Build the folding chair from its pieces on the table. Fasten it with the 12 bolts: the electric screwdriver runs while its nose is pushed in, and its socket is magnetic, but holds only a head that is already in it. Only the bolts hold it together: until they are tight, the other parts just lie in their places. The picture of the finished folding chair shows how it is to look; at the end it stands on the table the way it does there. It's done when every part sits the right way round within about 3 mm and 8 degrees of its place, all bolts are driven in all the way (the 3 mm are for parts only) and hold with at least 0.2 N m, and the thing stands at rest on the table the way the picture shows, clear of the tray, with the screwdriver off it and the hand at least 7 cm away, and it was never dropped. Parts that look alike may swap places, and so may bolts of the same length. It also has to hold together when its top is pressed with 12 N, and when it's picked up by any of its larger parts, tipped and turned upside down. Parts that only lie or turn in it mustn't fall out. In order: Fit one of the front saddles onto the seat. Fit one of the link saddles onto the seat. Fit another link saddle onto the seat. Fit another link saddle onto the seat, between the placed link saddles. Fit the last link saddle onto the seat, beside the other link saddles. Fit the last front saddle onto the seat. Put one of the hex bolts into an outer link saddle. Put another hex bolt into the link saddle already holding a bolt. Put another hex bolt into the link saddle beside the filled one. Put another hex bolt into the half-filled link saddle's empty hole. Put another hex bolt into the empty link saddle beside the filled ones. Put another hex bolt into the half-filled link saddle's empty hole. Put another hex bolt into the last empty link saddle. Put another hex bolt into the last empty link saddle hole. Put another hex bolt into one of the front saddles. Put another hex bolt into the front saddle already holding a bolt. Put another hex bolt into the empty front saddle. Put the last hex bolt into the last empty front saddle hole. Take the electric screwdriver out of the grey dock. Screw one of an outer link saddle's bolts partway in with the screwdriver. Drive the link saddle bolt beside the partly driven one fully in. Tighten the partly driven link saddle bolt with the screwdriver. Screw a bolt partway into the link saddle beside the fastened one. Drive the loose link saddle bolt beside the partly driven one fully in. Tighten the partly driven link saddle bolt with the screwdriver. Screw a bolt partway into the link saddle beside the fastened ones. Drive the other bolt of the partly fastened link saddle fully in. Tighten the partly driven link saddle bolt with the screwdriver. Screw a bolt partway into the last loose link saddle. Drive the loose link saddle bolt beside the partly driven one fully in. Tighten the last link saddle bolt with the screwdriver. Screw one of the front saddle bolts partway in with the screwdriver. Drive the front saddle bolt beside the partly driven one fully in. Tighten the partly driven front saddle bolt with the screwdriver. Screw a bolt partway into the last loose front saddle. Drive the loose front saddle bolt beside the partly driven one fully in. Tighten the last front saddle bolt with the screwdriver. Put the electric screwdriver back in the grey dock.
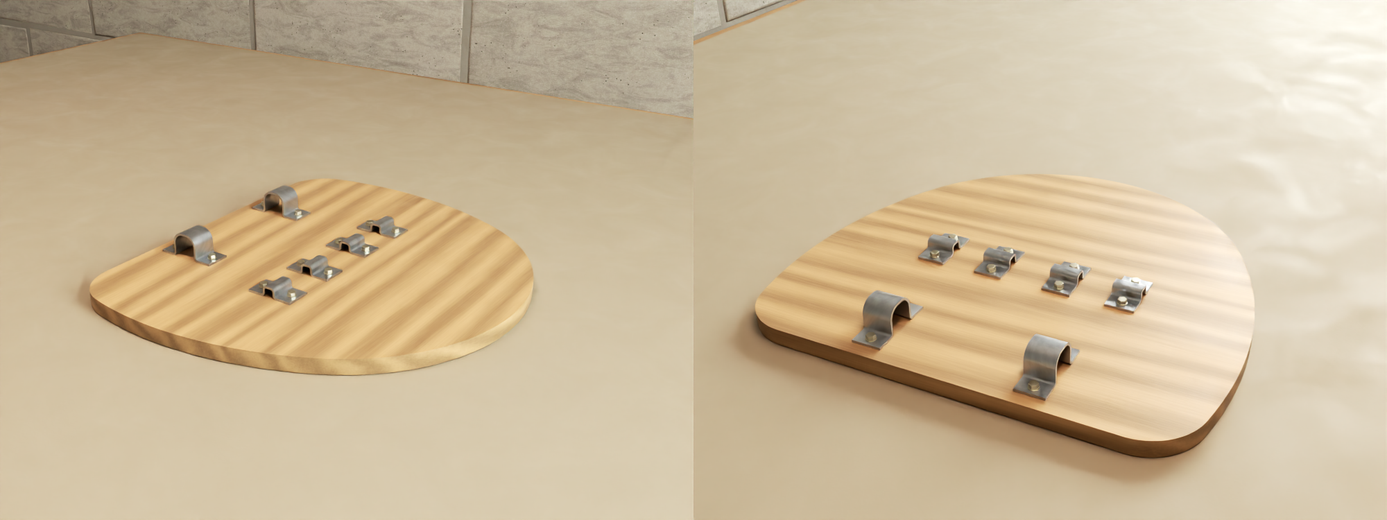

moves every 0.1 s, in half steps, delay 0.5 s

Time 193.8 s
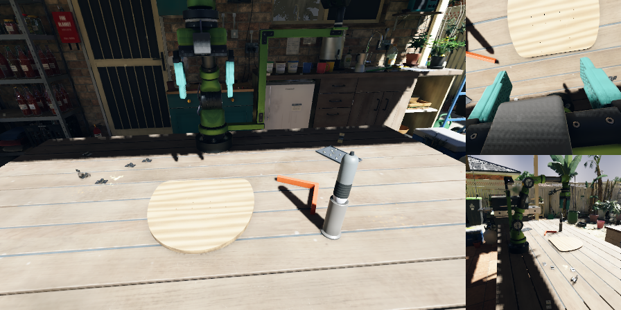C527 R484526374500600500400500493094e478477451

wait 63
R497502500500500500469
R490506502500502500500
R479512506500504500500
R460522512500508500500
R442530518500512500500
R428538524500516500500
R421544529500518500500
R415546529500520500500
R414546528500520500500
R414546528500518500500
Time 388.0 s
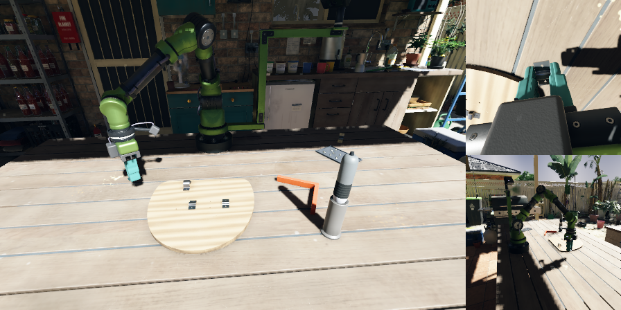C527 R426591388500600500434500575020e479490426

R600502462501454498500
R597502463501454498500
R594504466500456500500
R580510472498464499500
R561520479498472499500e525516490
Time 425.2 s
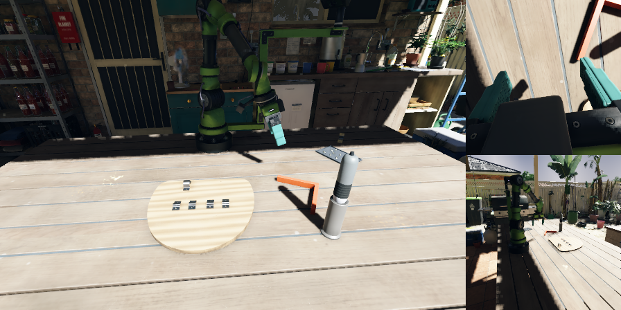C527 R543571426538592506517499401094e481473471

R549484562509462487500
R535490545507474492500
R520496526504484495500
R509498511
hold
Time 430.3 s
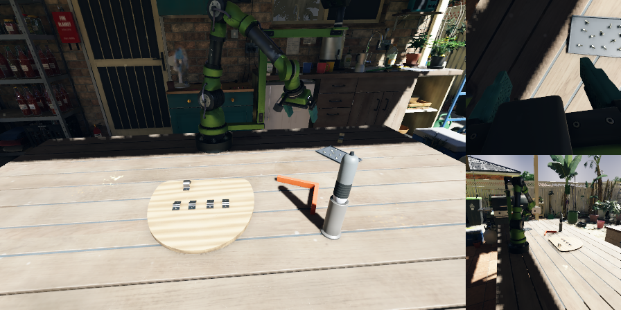C527 R571568457541582540570500429090e493475466

R589538541492490506496e579552471
R591538542492490506500e581560478
R592538541492490503496e581568483
R590538540492490503500e580574493
R583534536490492505496e575576502
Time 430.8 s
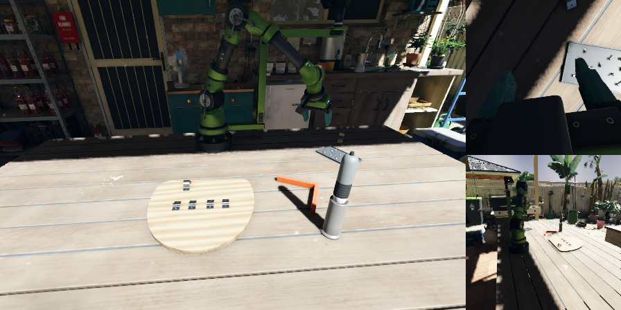C527 R592576466532587538576500435082e512484456

R574530531492492503500e566576507
R554520523495494503496e547562504
R535512515e528544498
R517506505497500500497
hold
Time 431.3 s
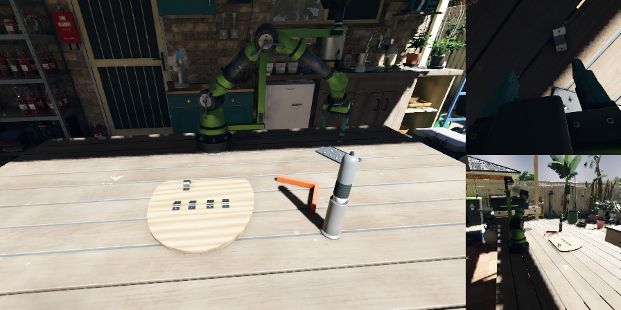C527 R616586477524591534582500443070e534503453

hold
R500500500
hold
hold
hold
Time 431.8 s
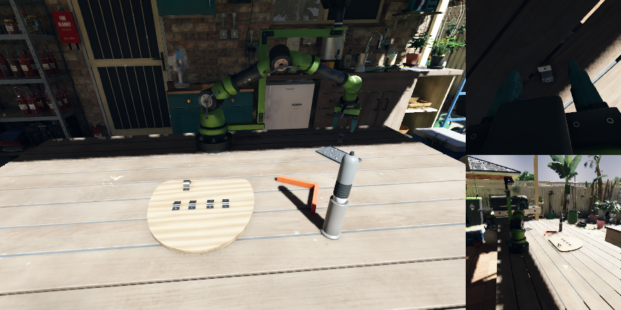C527 R626590482521593531584500446063e541513454

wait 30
R500502500500500500496
R500508500
R500516500500498500500e502514486
R500528500
R500534500501498498496e506526478
R499536502e506528478
R498530499500500500496
R500522500e505520488
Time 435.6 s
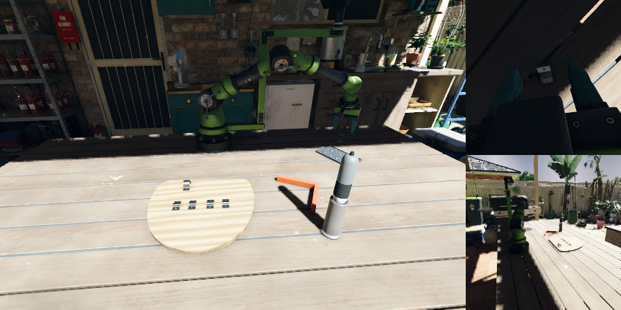C527 R626592482520593531584500446059e541514452

R500516500500500500496
R501510498
R502506501500500500496e501512493
hold
R500500500500500500496
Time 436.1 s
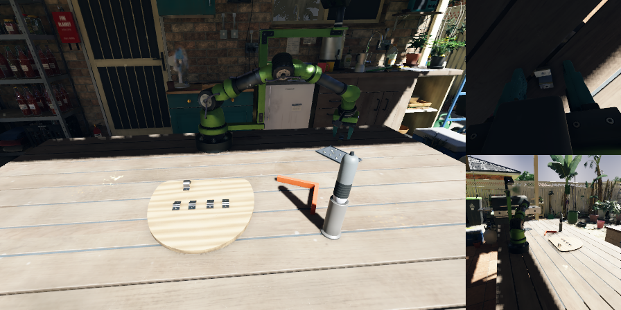C527 R626600482520593532585499447051e543520448

hold
R500500500500500500496
hold
R501500498500500500496
hold
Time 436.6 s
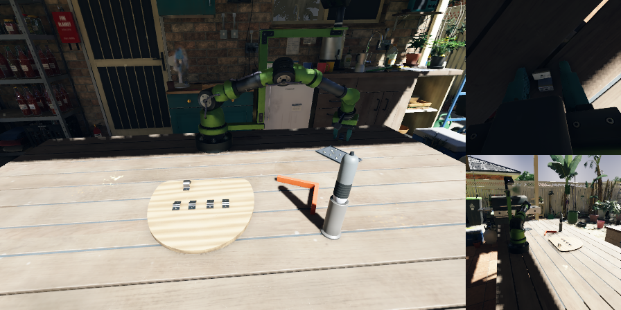C527 R626601482520593532585500447039e543522446

R500500500500500500496
hold
R500500500500500500496
hold
R500500500500500500496
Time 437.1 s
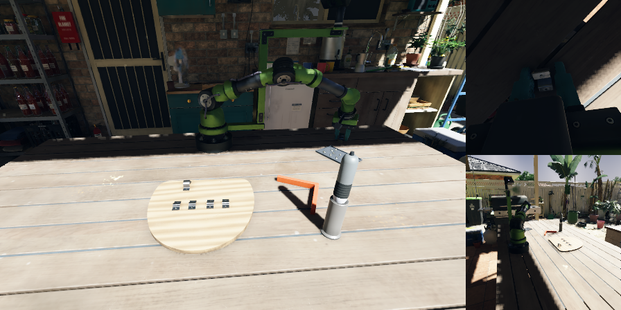C527 R626601482520593532585500447027e543522446

hold
R500500500500500500496
hold
hold
hold
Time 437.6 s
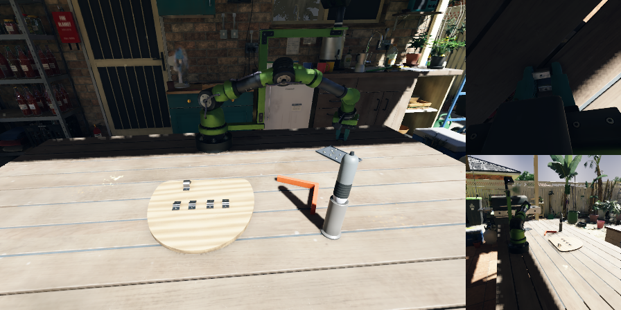C527 R626601482520593532585500447020e543522447

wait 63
R500496500
R501488498
R498476496500502500500e492494491
R494466495500506500500
R482466487500518500500
R468470479500530500500
R452480463500544500500
R439490454502556501500
R431498448502562501500
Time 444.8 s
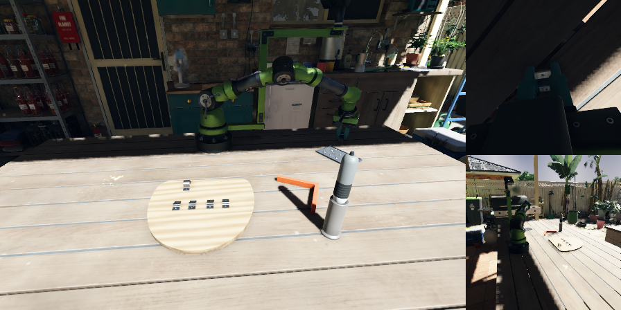C527 R626597481521593531584499445020e541520445

R428500445499564502500
R427502444499566502500
R428502445502566501500
R428500445502564501500
R428498445499564502500
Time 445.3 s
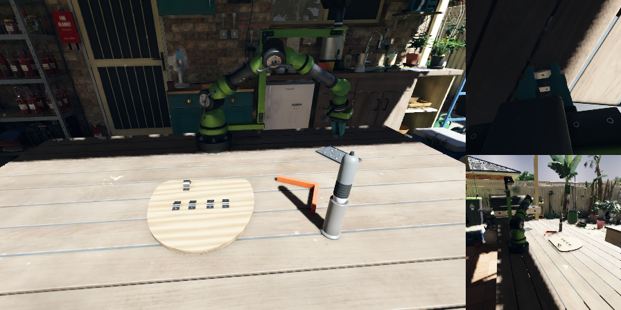C527 R612592471533592520554500416020e527502442

R427498444499566502500e463462548
R427498444500566500500e465470533
R426500445502566501500e468478525
R424502447502566501500e470482519
R423502445500566500500e471486512
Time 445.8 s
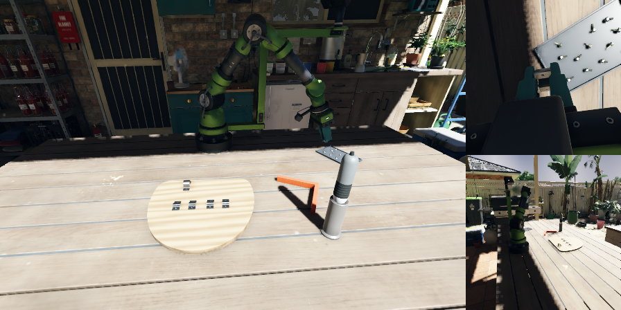C527 R593592456538592498497500400020e514486454

R421502444499566502500e470488503
R421502444499566502500
R423500445500566500500
R423498445500566500500
R423500445500566500500
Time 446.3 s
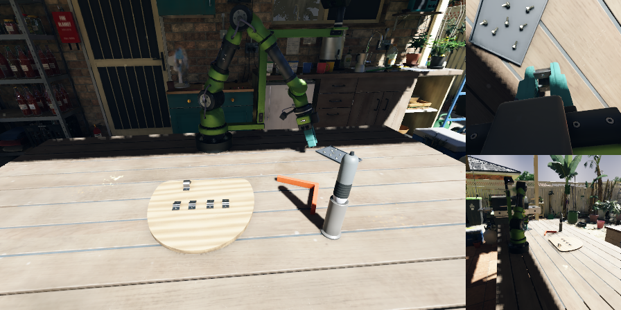C527 R575592443532592480445500416020e505480461

R423500445500564500500
R424502444500564500500
R426502445500566503500
R424502447500566503500
R423500448500564500500
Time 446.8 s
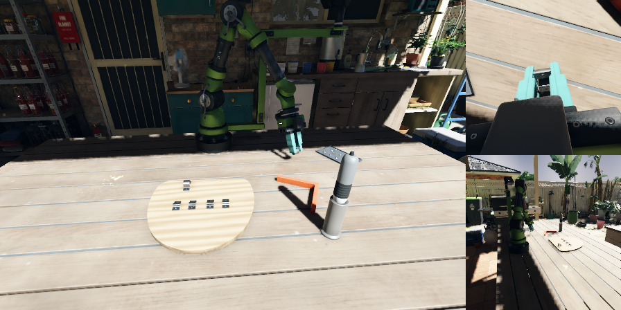C527 R554592428514593465407500463020e500477462

R425500450498564499500
R423498451499564502500
R422498455499564502500
R421498460500564500500
R421502463500564500500
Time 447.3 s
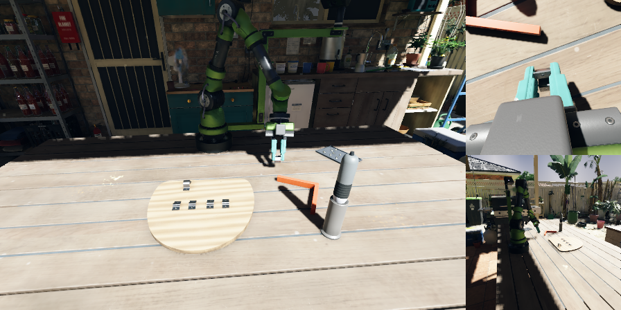C527 R533593413491593463403500523020e498478459

R421502463500564500500
R421500463500564500500
R423500464500562500500
R427504468499558502500
R439510476499548502500
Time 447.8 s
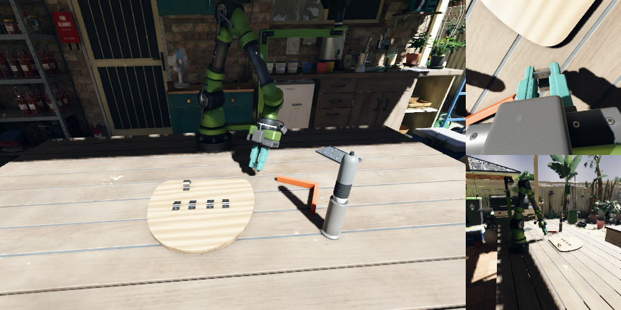C527 R510593400471593476437500578020e498479453

R458516484500534500500
R477516490500518500500
R491512495
R498508499500502500500
hold
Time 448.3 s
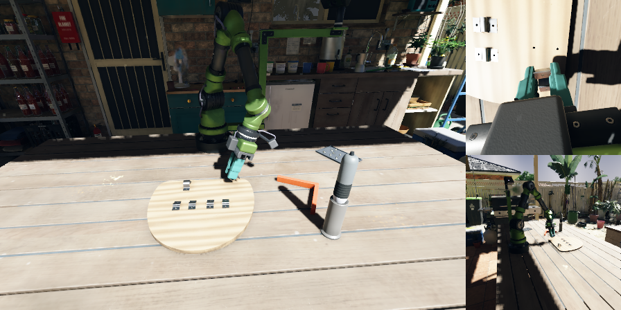C527 R492593392463593493483500599020e497482443

hold
hold
hold
hold
R500502500500500500508
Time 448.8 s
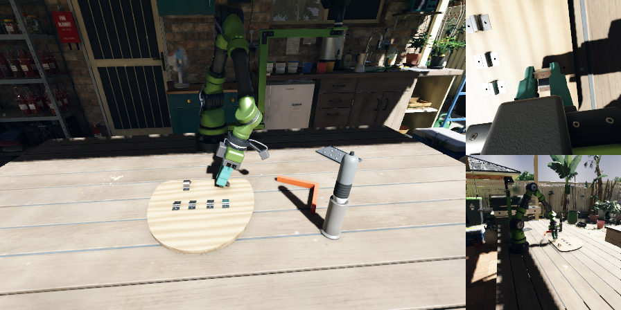C527 R488597390463593499496500600020e497484440

hold
R500506500
R500508500
R500510500
R500510500
R500500500
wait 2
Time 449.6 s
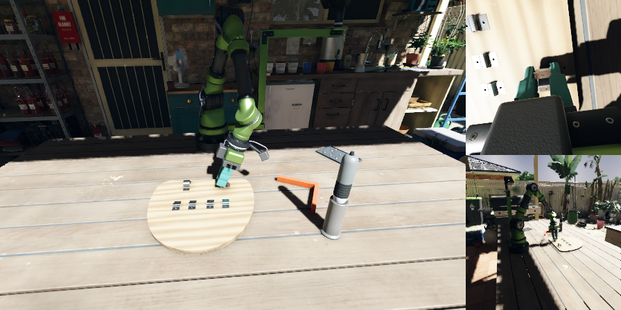C527 R488598390463593499496500600020e498485439

hold
hold
hold
hold
R500500500500500500514
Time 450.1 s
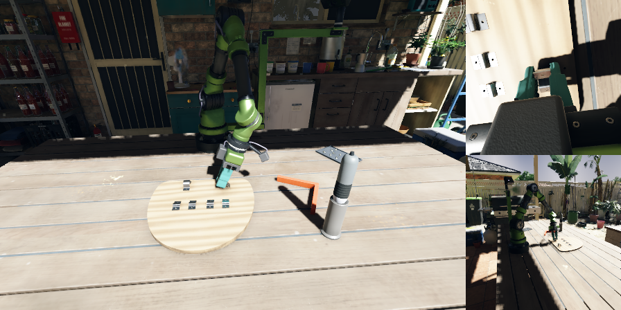C527 R488598390463593499496500600020e498485439

R500500500500500500511
hold
hold
hold
hold
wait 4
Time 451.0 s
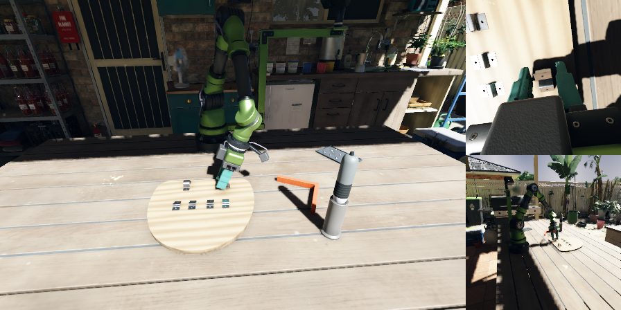C527 R488598390463593499496500600031e498485439

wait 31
R500498500
R500492500
R500484500
R500472500502504501500
R500464500506510500532
R496464502510522498500
R493470505517534496500
R492480506522548493500
R492490506528558490500
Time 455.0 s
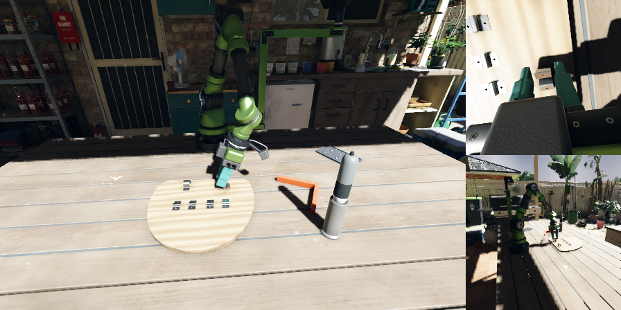C527 R488595390462593499497499600031e497484441

R493496505528564487500
R497496503527564484500
R497496503524564481500
R497494500523562477500
R498494499521562476500
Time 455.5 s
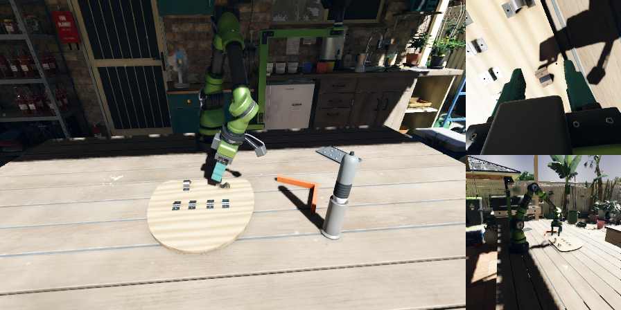C527 R486588391472592527531482593063e494486435

R500492497520562475500
R500492494517562472500
R498492490512560471500
R498492490510554474500
R498492490506544478500
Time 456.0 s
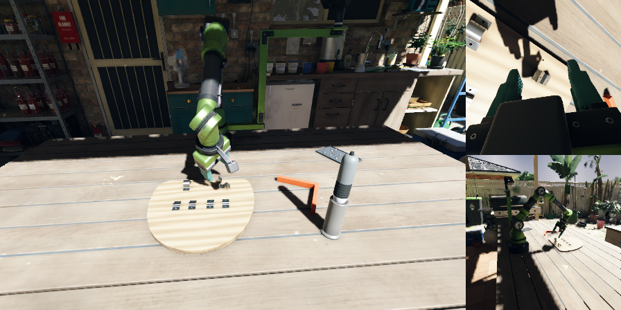C527 R485586392518583553572452550063e486493424

R498496493503530484500
R498498496502518491500
R500498497501508496500
hold
hold
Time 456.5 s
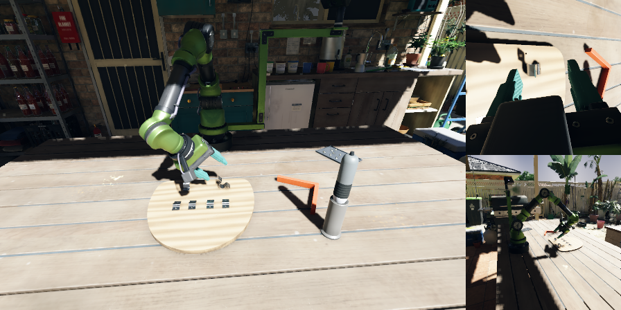C527 R485584389558570543573433510063e475495421

hold
hold
hold
hold
hold
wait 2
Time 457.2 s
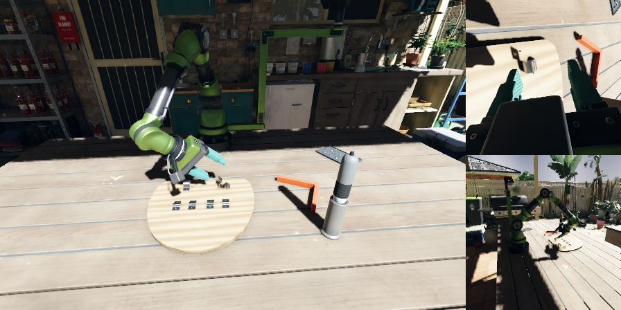C527 R485584389564566539571430503063e473496420

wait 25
R500500500500500500496
R500504500
R501510498
R503522500500500500496
R506532500
R507534501500500500496
R508530499
R508522499500500500496
R510514498
R508508499500500500496
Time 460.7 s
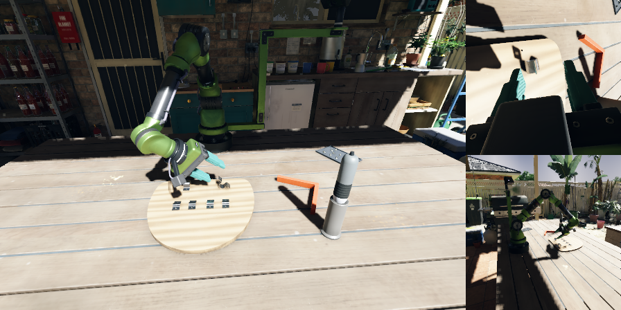C527 R486589389564566539571430503050e473498418

R506506500
R504504501500500500496
hold
R500500500500500500496
hold
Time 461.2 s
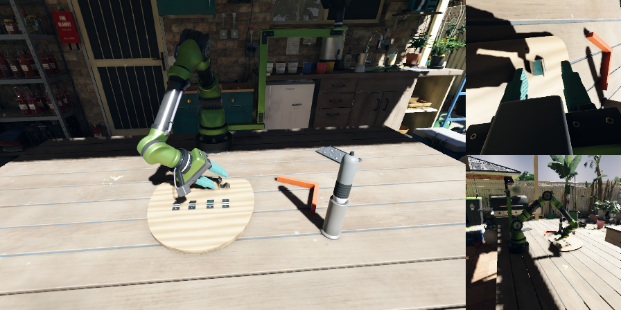C527 R488594388564566539571429503043e474501416

R500500500500500500496
hold
R500500500500500500496
hold
R500500500500500500496
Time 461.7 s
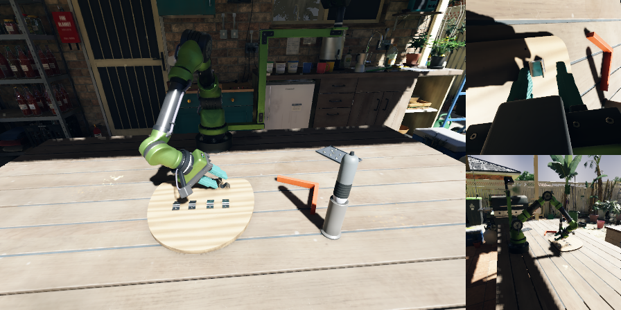C527 R488594388564566539571429503035e474501416

hold
R500500500500500500496
hold
R500500500500500500496
hold
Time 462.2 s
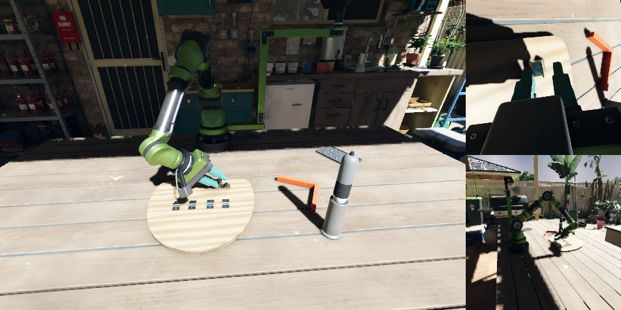C527 R488594388564566539571429503023e474501416

R500500500500500500496
hold
R500500500500500500497
hold
R500500500500500500497
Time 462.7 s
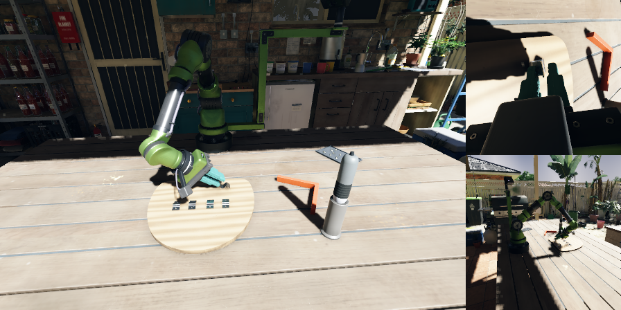C527 R488594388564566539571429503015e474501416

hold
hold
hold
hold
R500498500500500500506
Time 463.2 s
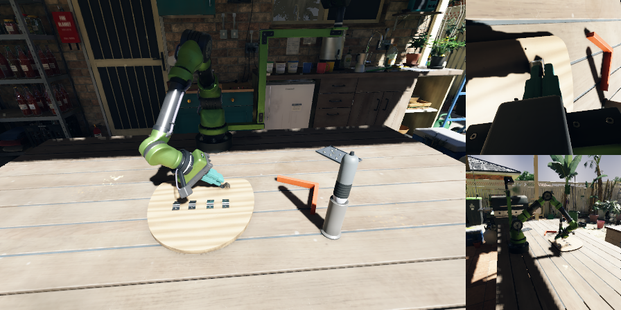C527 R488594388564566539571429503001e474501416

hold
R500500500
hold
hold
hold
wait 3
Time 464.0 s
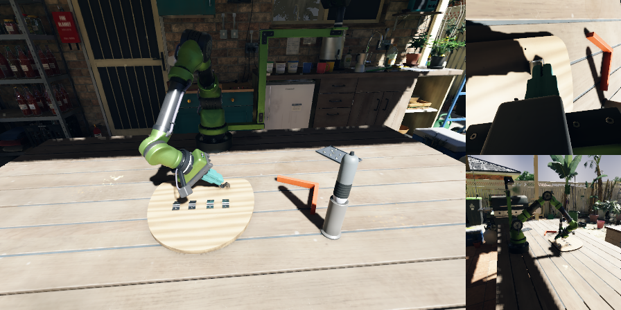C527 R488594389564566539571429503002e474501416

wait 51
R500496500
R500490500497496500500
R500486503494486500500
R500484503492474501500
R500488503486458501500
R499494504482446500500
R500498506479440497500
R499502504477438496500
R499502502477438493500
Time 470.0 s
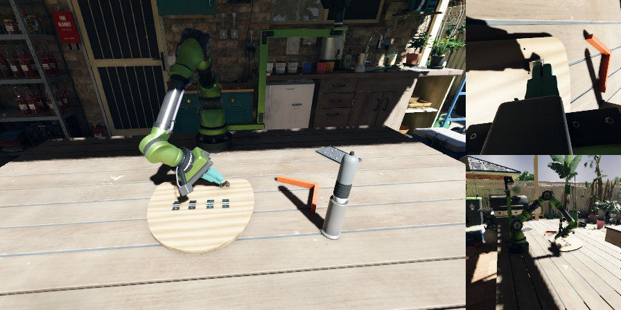C527 R488592389561567541570430510002e475499417

R499502502480438490500
R500502503482438487500
R500502503482438484500
R502500501483440483500
R502500501486442482500
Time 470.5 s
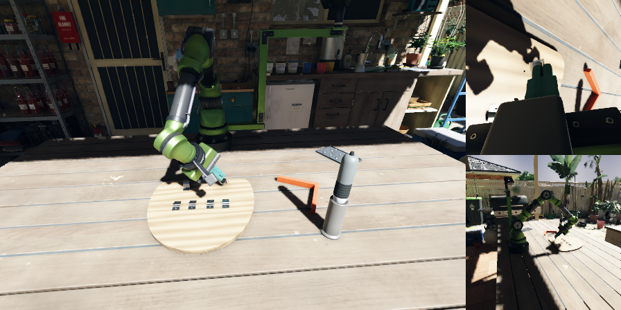C527 R488591390537576554552435556002e478498418

R502500501487442481500
R502502501490440478500e492496503
R503502500493440478500
R503502500496442478500
R504500501499442477500
